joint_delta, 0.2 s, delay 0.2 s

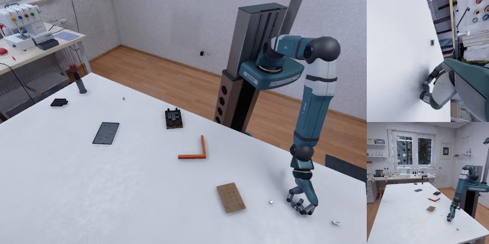R joints 25 62 95 -25 -48, 636 -290 1, 11 -54 -83, 98 19 1, 1, tips 18 34 106, 19 56 108, 7 44 66. Torso joints 641. Base. Camera 709 -822 780, -63 31 -71, 43 90 2

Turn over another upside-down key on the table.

R508492469598636499t500501499i501497499m500500500 B500500500
